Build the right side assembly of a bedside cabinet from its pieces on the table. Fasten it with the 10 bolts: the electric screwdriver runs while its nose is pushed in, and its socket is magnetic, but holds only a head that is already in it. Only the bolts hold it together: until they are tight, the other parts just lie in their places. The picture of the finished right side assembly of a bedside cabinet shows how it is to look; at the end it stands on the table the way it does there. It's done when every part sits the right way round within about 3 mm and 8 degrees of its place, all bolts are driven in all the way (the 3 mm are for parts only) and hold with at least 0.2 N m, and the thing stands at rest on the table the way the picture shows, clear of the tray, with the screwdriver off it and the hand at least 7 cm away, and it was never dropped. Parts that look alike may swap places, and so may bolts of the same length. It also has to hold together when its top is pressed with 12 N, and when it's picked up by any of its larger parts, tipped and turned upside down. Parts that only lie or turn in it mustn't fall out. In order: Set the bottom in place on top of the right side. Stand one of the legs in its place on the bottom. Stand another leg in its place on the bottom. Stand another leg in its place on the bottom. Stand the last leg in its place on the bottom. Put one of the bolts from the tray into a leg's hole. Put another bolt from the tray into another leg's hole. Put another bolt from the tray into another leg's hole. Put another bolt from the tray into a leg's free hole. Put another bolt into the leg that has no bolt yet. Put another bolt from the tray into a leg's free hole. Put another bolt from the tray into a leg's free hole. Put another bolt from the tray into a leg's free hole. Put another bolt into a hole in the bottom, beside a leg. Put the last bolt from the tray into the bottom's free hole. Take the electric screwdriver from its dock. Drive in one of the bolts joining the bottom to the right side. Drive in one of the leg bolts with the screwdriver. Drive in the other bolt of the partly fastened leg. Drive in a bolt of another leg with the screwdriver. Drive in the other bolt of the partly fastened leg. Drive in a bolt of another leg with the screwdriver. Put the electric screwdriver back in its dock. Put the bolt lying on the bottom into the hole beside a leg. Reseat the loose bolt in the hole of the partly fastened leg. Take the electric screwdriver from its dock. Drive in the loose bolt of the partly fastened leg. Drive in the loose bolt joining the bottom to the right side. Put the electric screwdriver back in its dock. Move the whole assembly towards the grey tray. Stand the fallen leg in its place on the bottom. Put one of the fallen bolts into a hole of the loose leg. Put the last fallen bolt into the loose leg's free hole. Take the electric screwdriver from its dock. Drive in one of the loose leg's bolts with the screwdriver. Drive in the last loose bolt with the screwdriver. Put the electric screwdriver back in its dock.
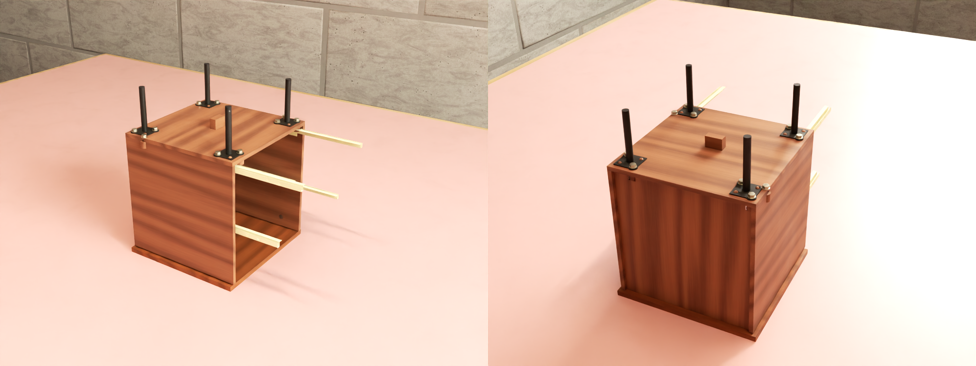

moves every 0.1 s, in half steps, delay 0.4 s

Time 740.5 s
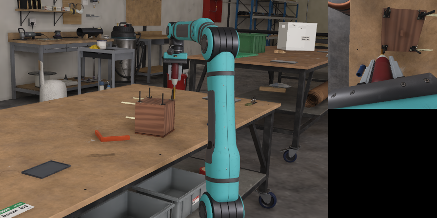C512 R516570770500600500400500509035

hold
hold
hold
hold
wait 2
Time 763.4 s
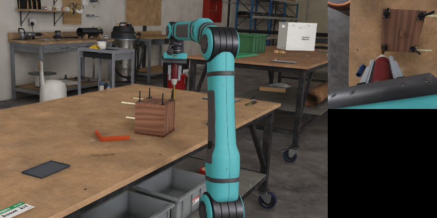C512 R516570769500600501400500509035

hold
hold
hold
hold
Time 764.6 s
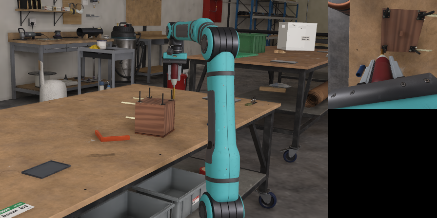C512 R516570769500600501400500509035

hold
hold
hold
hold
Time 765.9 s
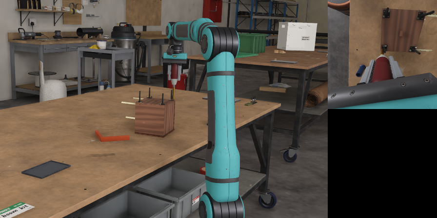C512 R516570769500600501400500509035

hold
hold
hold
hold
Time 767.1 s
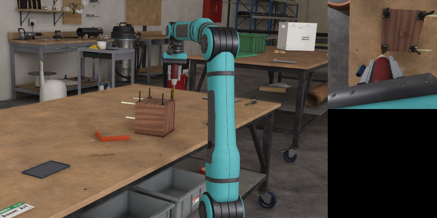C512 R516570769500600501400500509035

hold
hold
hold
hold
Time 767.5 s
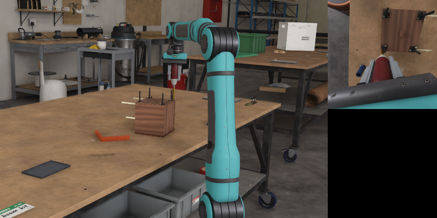C512 R516570769500600501400500509035

hold
hold
hold
hold
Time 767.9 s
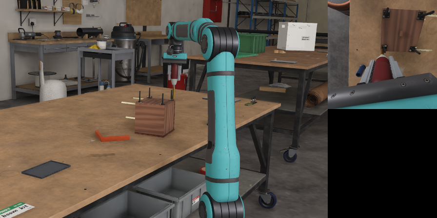C512 R516570769500600501400500509035

hold
hold
hold
hold
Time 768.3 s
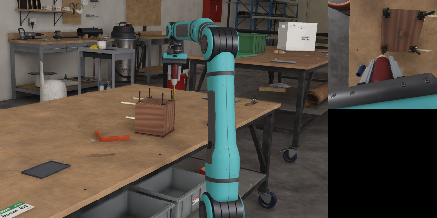C512 R516570769500600501400500509035

hold
hold
hold
hold
hold
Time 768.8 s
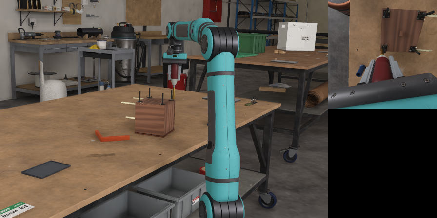C512 R516570769500600501400500509035

hold
R499496496
R499500496
R501504498
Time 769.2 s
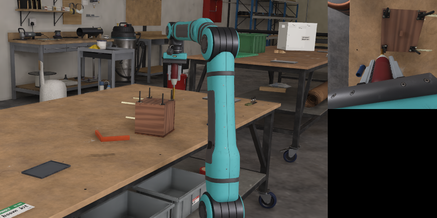C512 R516570769500600501400500509035

R501506498
hold
hold
R499506498
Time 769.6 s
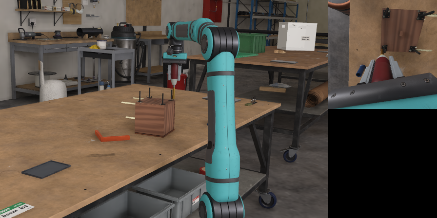C512 R515571769501600501400501509035

hold
hold
R501506498
hold
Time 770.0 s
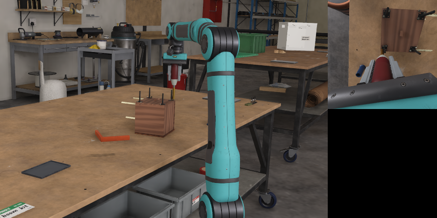C512 R516571769500600501400500509035

R501508498
hold
hold
hold
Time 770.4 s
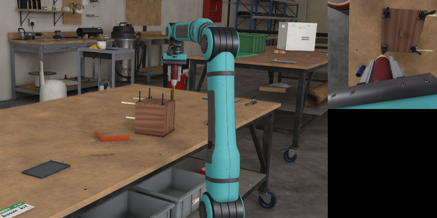C512 R516571769501600501400501509035

hold
hold
hold
hold
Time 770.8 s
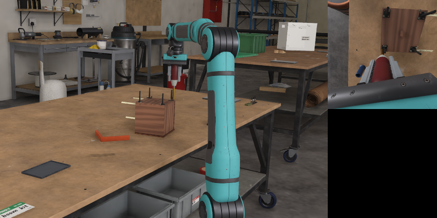C512 R516572769500600501400500509035

hold
hold
R499506496
R499508496
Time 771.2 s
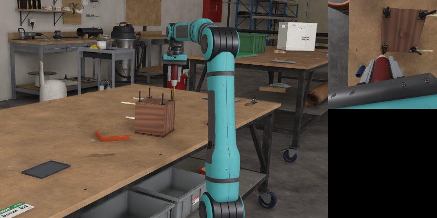C512 R516572769500600501400500509035

R499510496
R501510496
R501512498
R499514498
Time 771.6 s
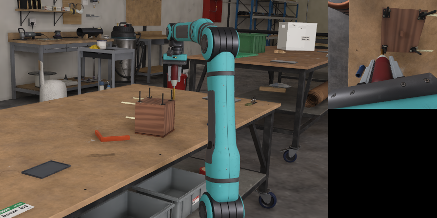C512 R516572769500600501400500509035

R499516498
R499518498
hold
hold
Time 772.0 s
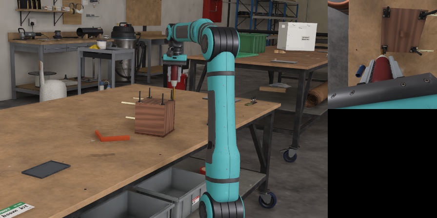C512 R516572769500600502400500509035

R500518500
hold
hold
hold
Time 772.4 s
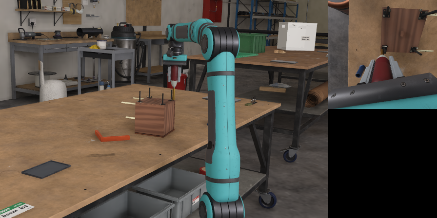C512 R516573769501600501400500509035

hold
hold
R499516498
hold
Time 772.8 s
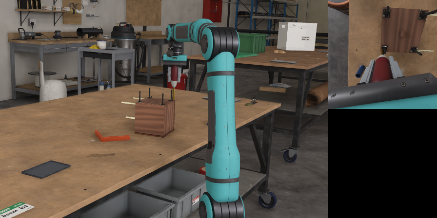C512 R516573769501600501400501509035

hold
hold
hold
hold
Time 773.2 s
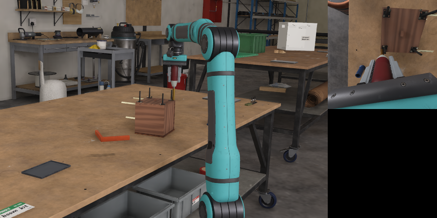C512 R516573769501600501400500509035

hold
hold
hold
hold
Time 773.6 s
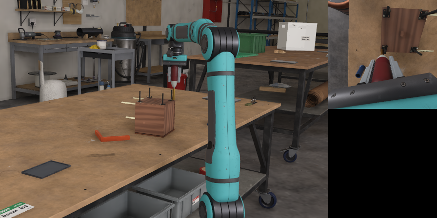C512 R516573769501600501400501509035

hold
hold
hold
hold
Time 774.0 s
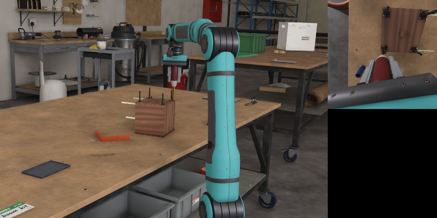C512 R516573769501600501400501509035

hold
hold
hold
hold
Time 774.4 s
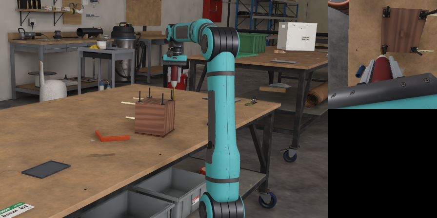C512 R516573769501600501400501509035

hold
hold
hold
hold
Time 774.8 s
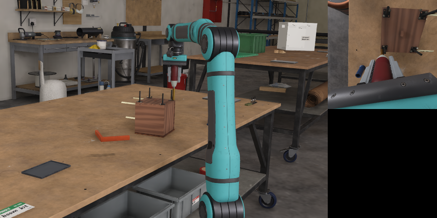C512 R516573769501600501400501509035

hold
hold
hold
hold
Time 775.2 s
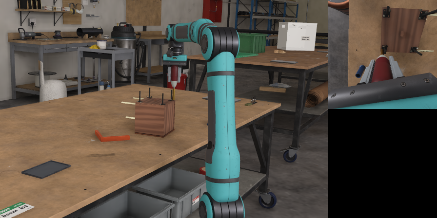C512 R516573769501600501400501509035

hold
hold
hold
hold
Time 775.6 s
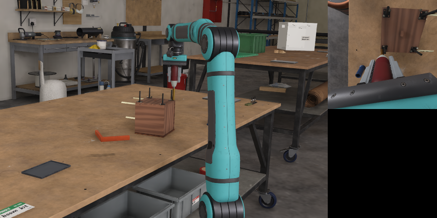C512 R516573769501600501400501509035

hold
hold
hold
hold
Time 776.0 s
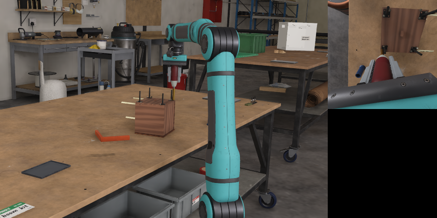C512 R516573769501600501400501509035

hold
hold
hold
hold
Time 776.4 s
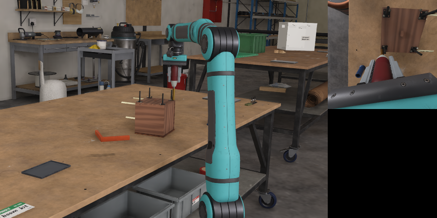C512 R516573769501600501400501509035

hold
hold
hold
hold
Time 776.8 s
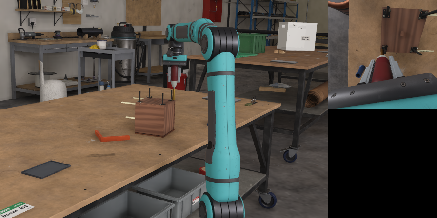C512 R516573769501600501400501509035

hold
hold
hold
hold
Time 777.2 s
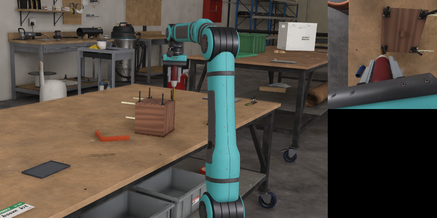C512 R516573769501600501400501509035

hold
hold
hold
hold
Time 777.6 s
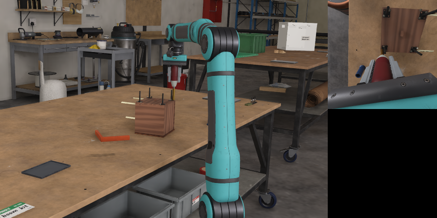C512 R516573769501600501400501509035

hold
hold
hold
hold
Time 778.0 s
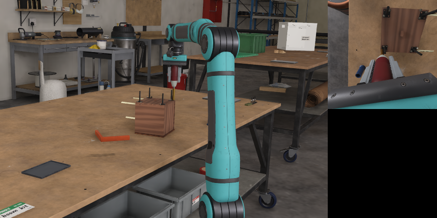C512 R516573769501600501400501509035

hold
R499514498501498502500
R498514501499498502500
R499514502494498502500
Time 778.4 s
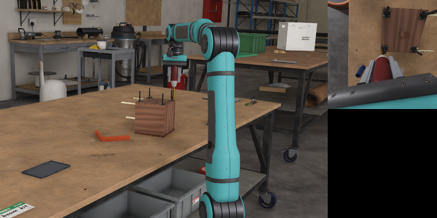C512 R516573769501600501400501509035

R500514508490500503500
R501512512485500504500
R502512516481500505500
R501514518478500504500
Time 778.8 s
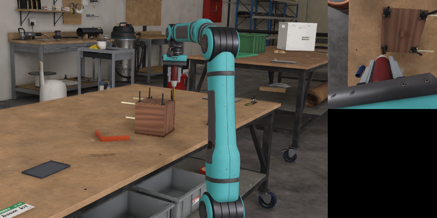C512 R516573769500600501400500509035

R501514518478500504500
R501514518478500504500
R503514518478500504500
R503514518478500504500
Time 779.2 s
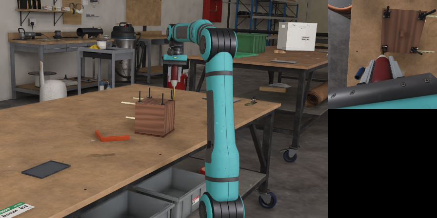C512 R516573771499600492400500508035

R505514517478502504500
R504514515481502505500
R504514514485502504500
R503510510490500503500
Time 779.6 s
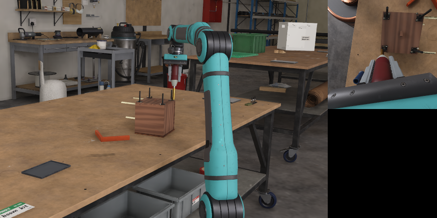C512 R516573775498597477400500508035

R502508506494500500500
R501502504
R501496502
hold
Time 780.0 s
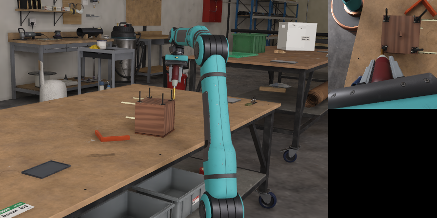C512 R517574778495593463400498509035

hold
hold
hold
hold
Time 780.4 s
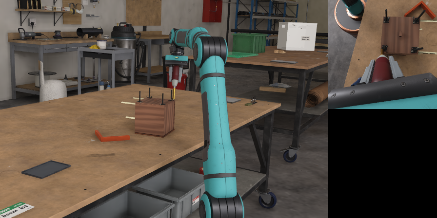C512 R517574779495591458400499509035

hold
hold
hold
hold
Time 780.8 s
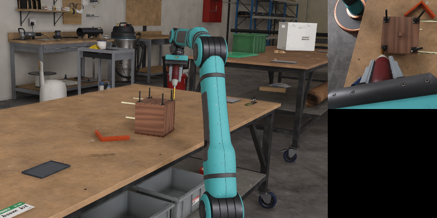C512 R517574779495591459400499509035

hold
hold
hold
hold
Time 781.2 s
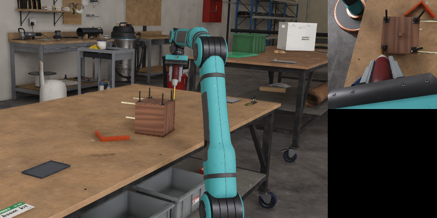C512 R517574779495591459400499509035

hold
R500498500506500500500
R498486501514500498500
R492474502522500498500
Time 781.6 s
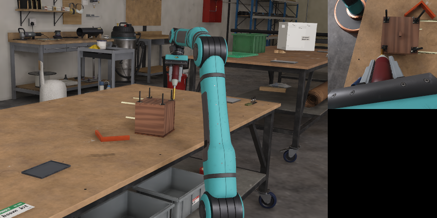C512 R517574779495591459400499509035

R474470503531500498500
R459470501531500498500
R444478499531500498500
R435482497529500498500
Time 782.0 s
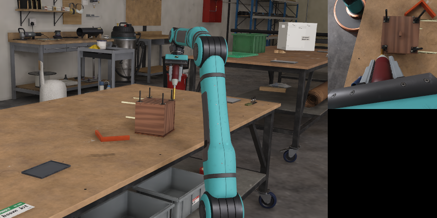C512 R517573779496592462400500509035

R430482494531500498500
R430482494531500498500
R430482494531502498500
R434480493526502497500
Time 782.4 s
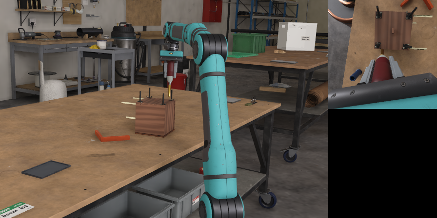C512 R509569780498598479400499508035

R441482495518500499500
R451486501
R469490502
hold
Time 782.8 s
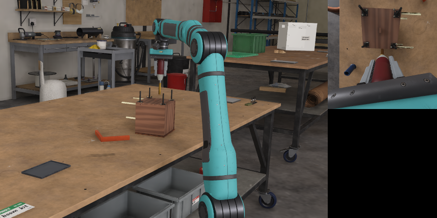C512 R497567780499600496400500509035

R497494497
hold
hold
hold
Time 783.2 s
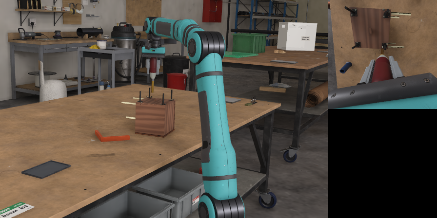C512 R489565780500600502400500508035

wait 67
R499498502
R497500511
R490502515
R478500512499500498500
R471498500
